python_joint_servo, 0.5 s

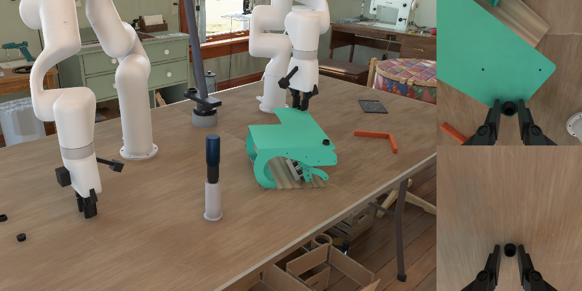R joints 52 -21 -107 147 -40 33 -111, 298 -614 33, 0 0 -100, 100 0 0, 28. L joints 51 -17 -17 147 -6 50 -51, 355 132 156, 0 0 -100, -100 0 0, 28. Camera 1173 -911 616, -69 58 -43, 64 77 0
right.servo_j([0.910, -0.372, -1.867, 2.567, -0.697, 0.580, -1.935])
right.gripper.move(0.028)
left.servo_j([0.888, -0.303, -0.293, 2.559, -0.111, 0.874, -0.890])
left.gripper.move(0.028)

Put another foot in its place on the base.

right.servo_j([0.956, -0.384, -1.921, 2.566, -0.730, 0.563, -1.913])
